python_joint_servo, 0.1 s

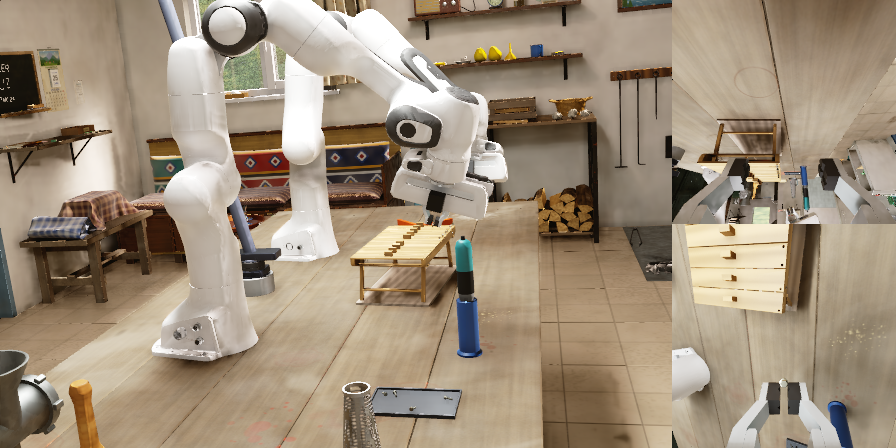R joints 5 3 10 132 19 59 -83, 499 -194 216, -28 23 -93, 95 -3 -30, 6. L joints -9 6 6 138 35 45 -126, 531 337 164, -5 -42 -91, 99 -11 0, 60. Camera 720 -1784 579, -26 94 -22, 97 24 -9
right.servo_j([0.092, 0.050, 0.172, 2.308, 0.339, 1.034, -1.452])
right.gripper.move(0.006)
left.servo_j([-0.155, 0.109, 0.099, 2.415, 0.605, 0.790, -2.203])
left.gripper.move(0.060)

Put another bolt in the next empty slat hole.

right.servo_j([0.119, 0.126, 0.210, 2.240, 0.321, 1.063, -1.649])
right.gripper.move(0.000)
left.servo_j([-0.156, 0.109, 0.099, 2.415, 0.606, 0.791, -2.205])
